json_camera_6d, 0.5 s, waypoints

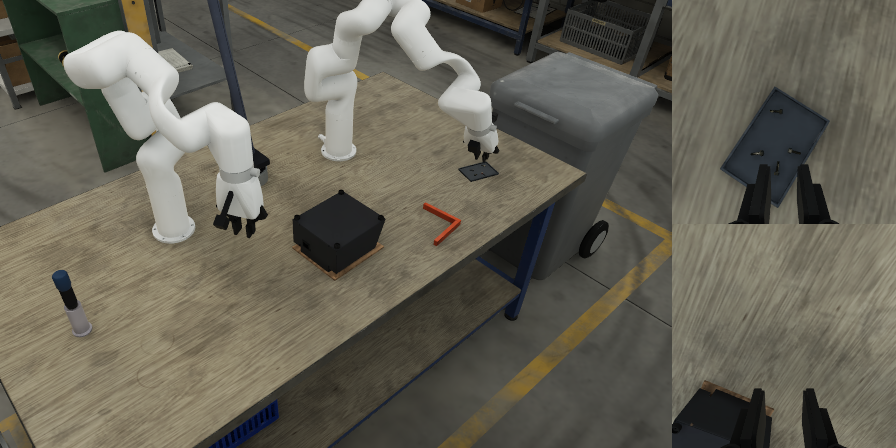R -220 3 1396, -1 76 65, -95 -22 24, 26. L 479 -232 1932, 25 45 86, 83 36 -43, 19. Camera 1172, 1 -76 -65
{"right": {"position": [-0.220, 0.003, 1.396], "rotation": [-0.326, 0.610, -0.722, -0.945, -0.218, 0.243], "gripper": 0.026}, "left": {"position": [0.479, -0.232, 1.932], "rotation": [0.500, -0.819, 0.281, 0.829, 0.358, -0.430], "gripper": 0.019}}

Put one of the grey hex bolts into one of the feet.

{"right": {"position": [-0.220, 0.003, 1.396], "rotation": [-0.326, 0.611, -0.721, -0.945, -0.220, 0.241], "gripper": 0.026}, "left": {"position": [0.478, -0.209, 1.965], "rotation": [0.595, -0.791, 0.141, 0.724, 0.452, -0.522], "gripper": 0.019}}
